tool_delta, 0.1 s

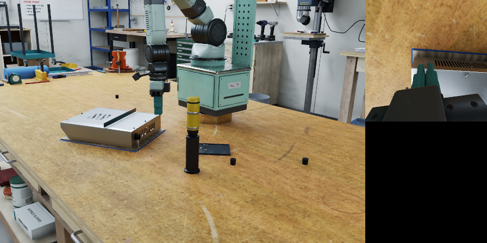R -90 367 1357, 1 100 0, -10 0 -100, 6. Camera 1217, 0 29 96, 100 -1 0

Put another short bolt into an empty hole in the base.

R497500504500500500494
